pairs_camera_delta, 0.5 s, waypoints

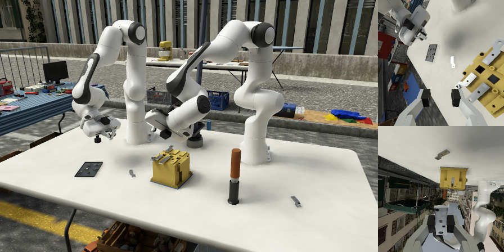R -390 44 1371, 73 61 -32, 54 -22 82, 17. L -131 25 1185, -66 38 65, 73 50 46, 32. Camera 689, 0 -94 -35

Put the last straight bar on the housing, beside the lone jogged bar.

R: position x=+154 y=-5 z=-112 rotation rx=-31.4 ry=-2.1 rz=-10.0 grip=-10 | L: position x=+9 y=-10 z=+1 rotation rx=+22.7 ry=-8.7 rz=+8.8
